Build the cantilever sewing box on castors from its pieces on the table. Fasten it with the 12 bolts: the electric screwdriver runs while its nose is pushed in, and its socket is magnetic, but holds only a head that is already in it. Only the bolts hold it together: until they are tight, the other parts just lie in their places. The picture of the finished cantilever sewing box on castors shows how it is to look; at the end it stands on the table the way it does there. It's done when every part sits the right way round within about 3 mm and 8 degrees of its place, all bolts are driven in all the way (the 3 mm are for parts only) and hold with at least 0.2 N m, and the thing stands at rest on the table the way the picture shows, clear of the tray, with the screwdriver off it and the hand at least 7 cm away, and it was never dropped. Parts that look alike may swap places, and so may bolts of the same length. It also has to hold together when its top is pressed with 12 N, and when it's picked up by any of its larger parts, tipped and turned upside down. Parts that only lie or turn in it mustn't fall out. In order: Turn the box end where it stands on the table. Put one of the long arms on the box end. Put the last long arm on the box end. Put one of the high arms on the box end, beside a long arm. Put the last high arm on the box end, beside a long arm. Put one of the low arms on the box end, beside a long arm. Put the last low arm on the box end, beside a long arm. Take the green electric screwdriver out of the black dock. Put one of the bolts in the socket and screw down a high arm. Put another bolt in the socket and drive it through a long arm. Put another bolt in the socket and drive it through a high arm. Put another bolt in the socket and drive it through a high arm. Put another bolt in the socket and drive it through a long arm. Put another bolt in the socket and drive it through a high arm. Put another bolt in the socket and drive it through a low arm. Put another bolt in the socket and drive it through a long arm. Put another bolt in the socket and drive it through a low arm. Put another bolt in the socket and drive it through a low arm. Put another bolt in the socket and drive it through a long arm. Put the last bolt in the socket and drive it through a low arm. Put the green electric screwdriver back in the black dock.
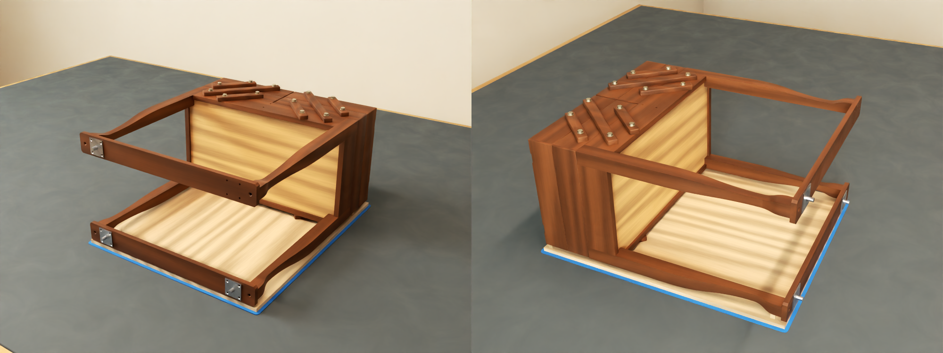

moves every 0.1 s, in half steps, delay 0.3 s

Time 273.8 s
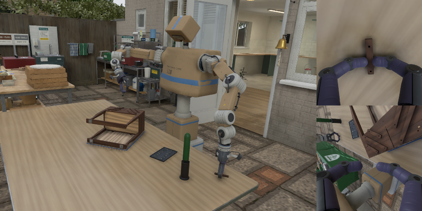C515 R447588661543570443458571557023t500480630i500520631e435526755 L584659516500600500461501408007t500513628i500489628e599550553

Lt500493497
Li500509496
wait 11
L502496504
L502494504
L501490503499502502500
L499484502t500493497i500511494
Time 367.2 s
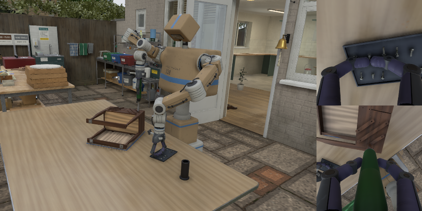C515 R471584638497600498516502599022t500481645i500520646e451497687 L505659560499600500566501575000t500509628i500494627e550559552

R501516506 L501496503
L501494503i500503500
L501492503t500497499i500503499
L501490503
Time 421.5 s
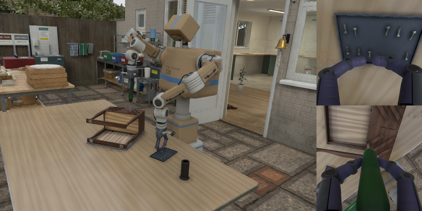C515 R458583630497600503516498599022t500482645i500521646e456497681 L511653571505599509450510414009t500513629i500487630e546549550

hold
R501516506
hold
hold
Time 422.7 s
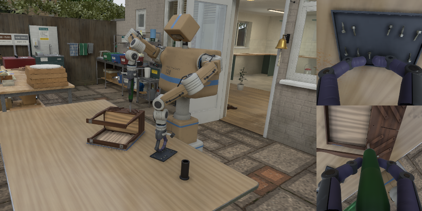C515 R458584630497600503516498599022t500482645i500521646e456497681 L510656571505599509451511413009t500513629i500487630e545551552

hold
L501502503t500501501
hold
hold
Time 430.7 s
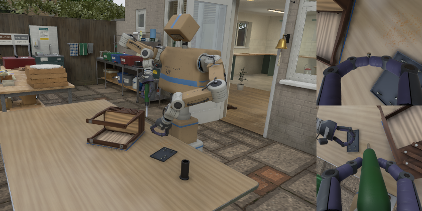C515 R486590626503579439423541549023t500481645i500521646e442507692 L502634582465578552593534511000t500507629i500494630e577557542

R526528479483472508500 L497486512521474490500
R522532474487478506500 L496484514514482493500
R518530473491486503500 L495484516508490496500
R511522479 L496486517504496498500
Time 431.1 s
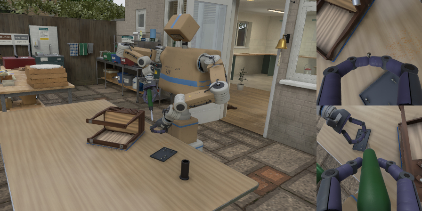C515 R492596621512571431412540526023t500482645i500521646e437525694 L501632584460572557591521536000t500507629i500494630e580559543

R508512488 L498488513
hold
R502498501
hold
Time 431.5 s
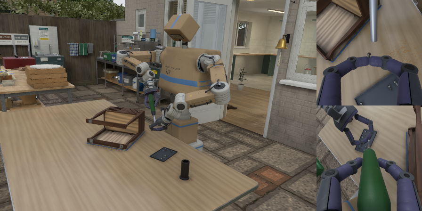C515 R495602616515568429410540519023t500482645i500521646e437534693 L500629587459570558589518541000t500507629i500494630e580559543

hold
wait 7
L503498509i500517486
L505498515
L506498516
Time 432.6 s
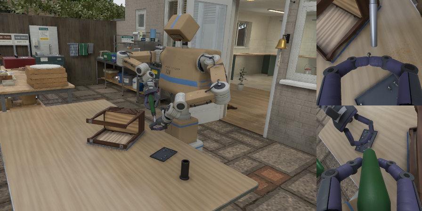C515 R495602616516568429410540519023t500482645i500521646e437535693 L500629587459570558589518541000t500507629i500494630e580559543

L505498515
L504496512
L501494510
L500494507
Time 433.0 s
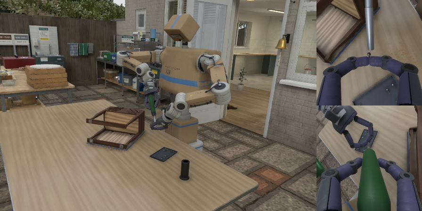C515 R495602616516568429410540519023t500482645i500521646e437535693 L501629589459571558589518541000t500507629i500494630e581559543

hold
L499494504
L499494504t500492496
hold
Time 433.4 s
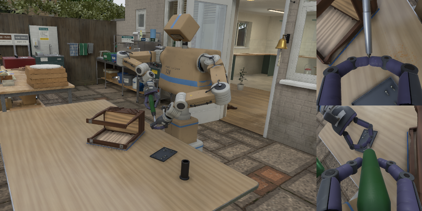C515 R495602616516568429410540519023t500482645i500521646e437535693 L501629590459570558589518541000t500507629i500494630e581559543

hold
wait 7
R501496503499502497500
R501496503502508494500 L502496504
R501496503504514486500 L501494506
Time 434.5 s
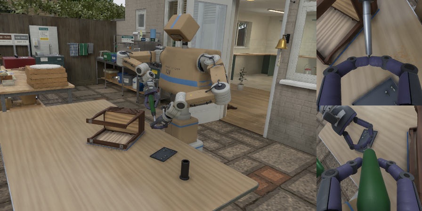C515 R495602616516568429410540519023t500482645i500521646e437535693 L501628591459570558589518541000t500507629i500494630e581559543

R501494503504520479500i500459476e502496497
R501496503506526476500 Le495496497
R502496504508526474500
R502492501506528473500
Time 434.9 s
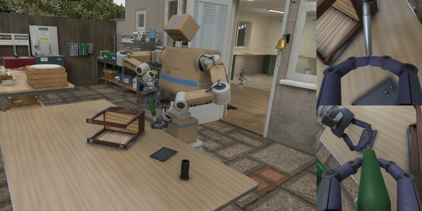C515 R495602616515569429417548528023t500482645i500521646e437535693 L501628591459570558589518541000t500507629i500494630e581560543

R501500506508528474500
R501496503508526474500
R501494503508526474500 Li500517485
R501496503508526474500 Lt500494497i500516487
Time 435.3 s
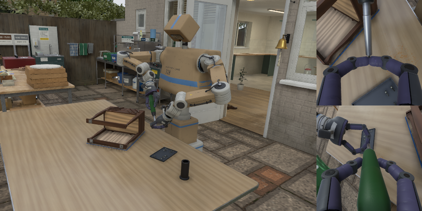C515 R495602616515570430434560546023t500482645i500521646e438535692 L501628591459570558589518541000t500506629i500494630e581559542

R501496503506526473500 Lt500496498i500513489
R499496502506526473500 Lt500497499i500512491
R499494502508528474500
R501494503508526474500 Li500512490
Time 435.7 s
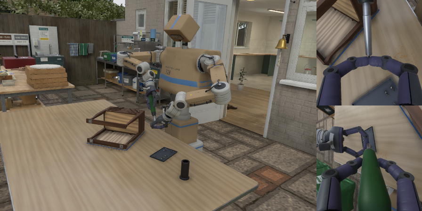C515 R495602616515570431457568559023t500482645i500521646e438536692 L501628591459570558589518541000t500507629i500494630e581559542

R501496503508526474500 Lt500498500i500510492
R501496503508526474500 Lt500500501i500505496
R501496503508528474500
R501496503505528474500 Lt500499500i500506495
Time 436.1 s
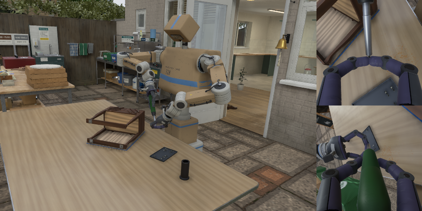C515 R495602615516571432483570569023t500482645i500521646e438536693 L501628591459570558589518541000t500507629i500494630e581559542

R501496503506526473500 Li500505496
R499496504508524474500
R499498504506524476500 Li500506495
R501496503506522480500
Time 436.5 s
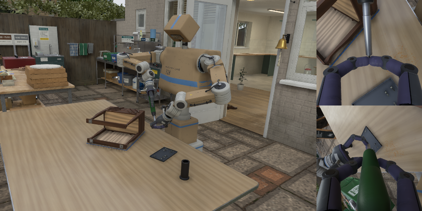C515 R494602615516572432507568573023t500482645i500521646e438537693 L501628591459570558589518541000t500507629i500494630e581559542

R501496503504514486500 Li500507494
R501496503501504496500 Lt500498499i500508493
R501496503497494508500e500494500 Li500509493
R502496504496488514500 L499496504t500497499
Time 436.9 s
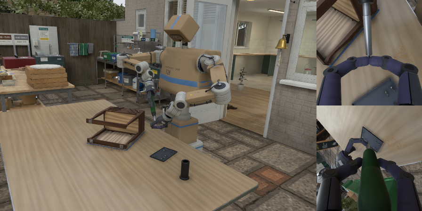C515 R494602615517572433530561574023t500482645i500521646e437539693 L501628591459570558589518541000t500507629i500494630e581559542

R501494503496488514500 Lt500496498i500510492
R499496504497490508500 Li500511491
L499496504t500495498
Li500512491
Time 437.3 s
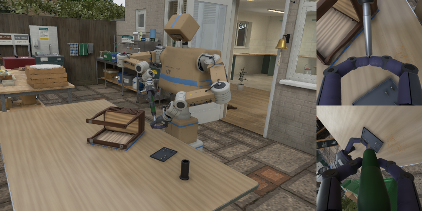C515 R494602616516572433522564574023t500482645i500521646e438538693 L501628591459570558589518541000t500507629i500494630e580558543

Lt500494497i500513490
Li500514489
hold
Lt500493496i500515488
Li500516487
Lt500492496
Lt500492495i500517486
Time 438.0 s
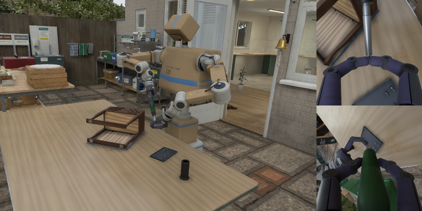C515 R494601616517572433519565574023t500482645i500521646e437538694 L501628591459570558589518541000t500507629i500494630e580558543

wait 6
Lt500493496i500515488
Lt500497499i500507496
Lt500501500i500499500
Lt500503500i500497500
Lt500505500i500495500
Lt500505500i500494500
hold
Lt500502501i500497501
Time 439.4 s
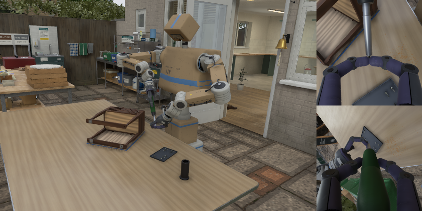C515 R494601616517572433519565574023t500482645i500521646e437538694 L501628591459570558589518541000t500509629i500492630e580558543

hold
R501494506 L504502493498498499500
R500492507 L509506482498496496500
R500486512 L514510483493492488500
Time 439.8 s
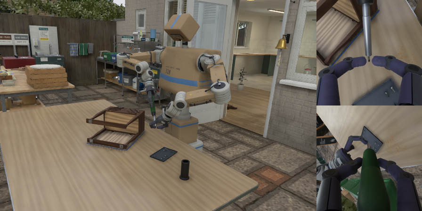C515 R494601615517572433519565574023t500482645i500521646e437538694 L501628591459570558589518541009t500513630i500487630e580558543

R498480518502500501500 L513514492487488480500
R494470527503500502500 L512516496484484473500
R488460533508500503500 L513518494483482472500
R481454536517500504500 L515520488484482473500
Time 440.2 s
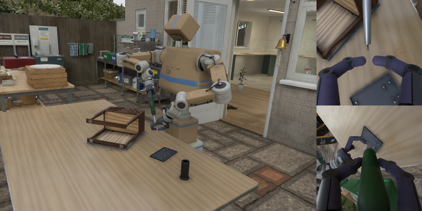C515 R494600617517572433519564574023t500482645i500521646e437536694 L503631588462576553588513545010t500513630i500487631e580558542

R475448534524502506500 L518520483481480474500
R469442532531502508500 L519522482481480474500
R467438536537502510500e525398502 L520522484480480475500
R464436536538502511500 L520522484479480477500
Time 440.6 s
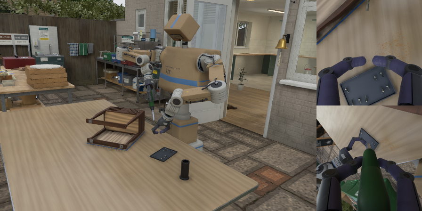C515 R490591624514579441517557580023t500482645i500521646e437522695 L506636585472588539583502556010t500513630i500487631e575557543

R465438535538504511500 L520520484479478477500
R464448536539504509500 L521520483479478477500
R462458540539502509500 L519522482478478479500
R459474545539502509500e537448491 L517520485477478480500
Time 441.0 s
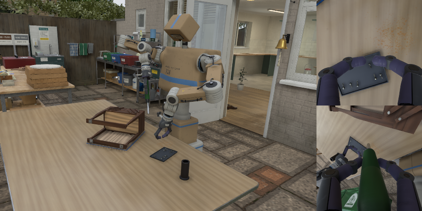C515 R484581630508591460515539591023t500482645i500521646e441507696 L510640581481595525575497566010t500513630i500487631e571558544

R454486549539502509500e543446492 L515518488477478480500
R454494549535502509500e540454493 L512520489481482485500
R460500546526502508500 L507524493485488490500
R471506536516502505500 L505526496490494493500
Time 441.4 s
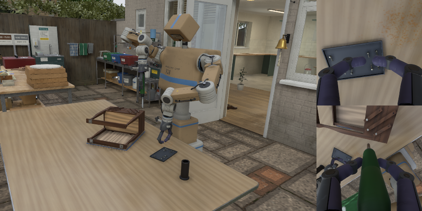C515 R474575640501599490516510598023t500482645i500521646e449492695 L514646576495600506561498579010t500513630i500487631e561560547

R482514527 L503526502
R492510516 L503516502
R500502507
hold
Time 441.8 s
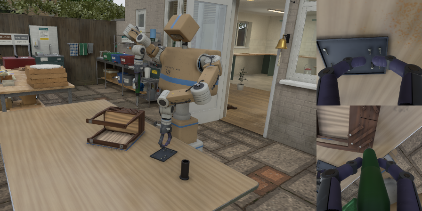C515 R467577648497600503517498599023t500481645i500521646e451490695 L515652574500600499556500583010t500513630i500487631e557563550

hold
L501498503
R501496503
hold
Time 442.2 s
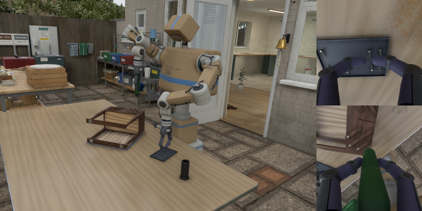C515 R467578648497600503517498599023t500481645i500521646e451490695 L516653574500600499557501582010t500513630i500487631e557563550

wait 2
R501496503
R498496503
R495496504
R494496506
R497498505
R498500503
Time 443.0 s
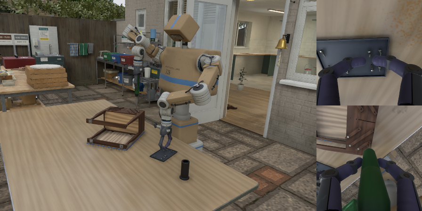C515 R466578649497600503516498599023t500481645i500521646e451490696 L516653574500600499557501582010t500513630i500487631e557563550

R501502503
R501502503
R502502504
R502502504
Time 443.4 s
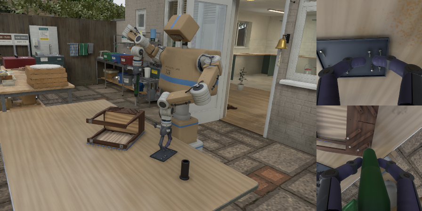C515 R465578649497600503517498599023t500481645i500521646e450491696 L516653574500600499557501582010t500513630i500487631e557563550

R502502504
hold
R501502503
R501502503
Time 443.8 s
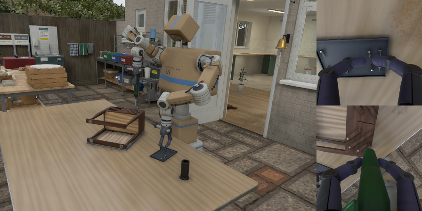C515 R465580649497600503517498599023t500482645i500521646e450491696 L516653574500600499557501582010t500513630i500487631e557563550

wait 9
R502498504
R503494502
R503492502
hold
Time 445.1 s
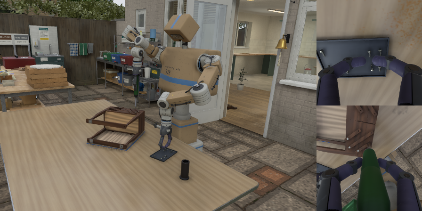C515 R465580649497600503517498599023t500482645i500521646e450491696 L516653574500600499557501582010t500513630i500487631e557563550

hold
R503494502
R502496504
R502498504
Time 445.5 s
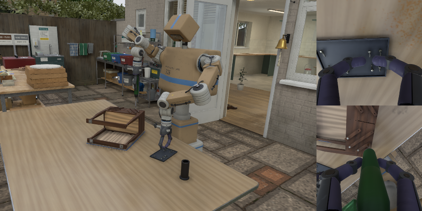C515 R465579649497600503517498599023t500481645i500521646e450491696 L515653574500600499557501582010t500513630i500487631e557563550

R502500504
R502500504
R502500504
R502502504
hold
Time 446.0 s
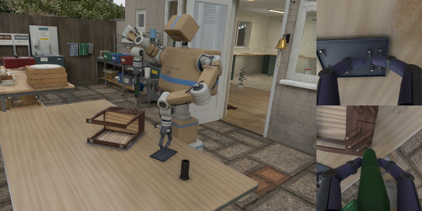C515 R466580649497600503517498599023t500481645i500521646e450491696 L516653574500600499557501582010t500513630i500487631e557563550

R501502503
hold
hold
hold
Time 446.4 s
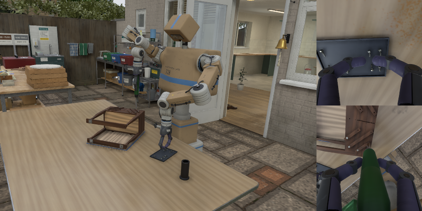C515 R466580649497600503517498599023t500482645i500521646e450491696 L516653574500600499557501582010t500513630i500487631e557563550

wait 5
R501498503
R501494503
R501492503
R501490503
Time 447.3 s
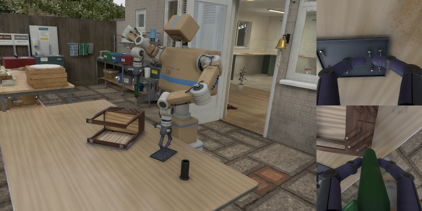C515 R466580649497600503517498599023t500481645i500521646e450491696 L516653574500600499557501582010t500513630i500487631e557563550

hold
hold
R501496503
R501498503
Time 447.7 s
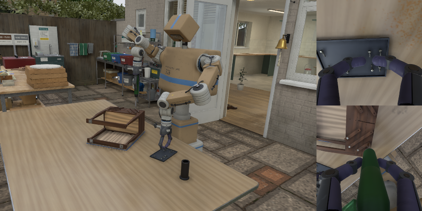C515 R466579649497600503517498599023t500481645i500521646e450491696 L515653574500600499557501582010t500513630i500487631e557563550

R501500503
R501502503
R501502503
hold
R502502504
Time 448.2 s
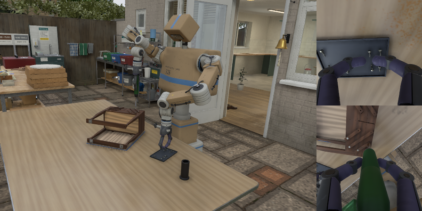C515 R465579649497600503517498599023t500481645i500521646e450491696 L516653574500600499557501582010t500513630i500487631e557563550

hold
R501500503
hold
R501500503
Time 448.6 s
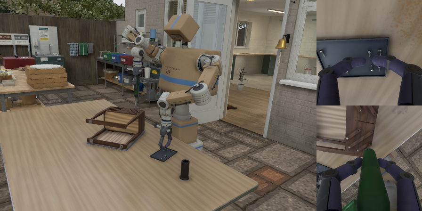C515 R466580649497600503517498599023t500481645i500521646e450491696 L516653574500600499557501582010t500513630i500487631e557563550

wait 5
R501498503
R502494504
R502492504
hold
R501492503
hold
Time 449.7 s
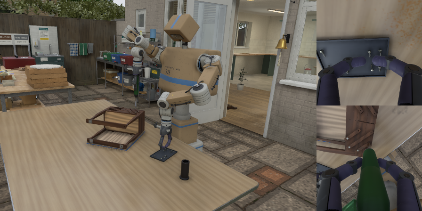C515 R465579649497600503517498599023t500481645i500521646e450491696 L515653574500600499557501582010t500513630i500487631e557563550

hold
R503498502
R503500502
R503502502
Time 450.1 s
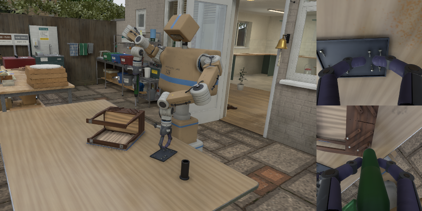C515 R465579649497600503517498599023t500481645i500521646e450491696 L516653574500600499557501582010t500513630i500487631e557563550

R501502503e503498495
R501500503
hold
hold
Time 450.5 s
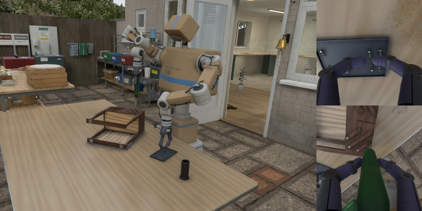C515 R466580649497600503517498599023t500481645i500521646e450491696 L516653574500600499557501582010t500513630i500487631e557563550

R501500503
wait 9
R501496503
R501492503
R501490503
hold
hold
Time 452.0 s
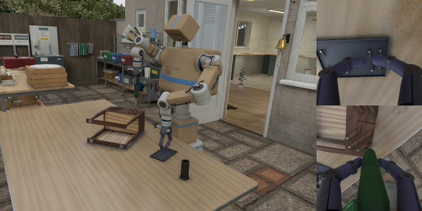C515 R465580649497600503517498599023t500481645i500521646e450490696 L516653574500600499557501582010t500513630i500487631e557563550

R501496503
R499498502
R501500503
R501502503
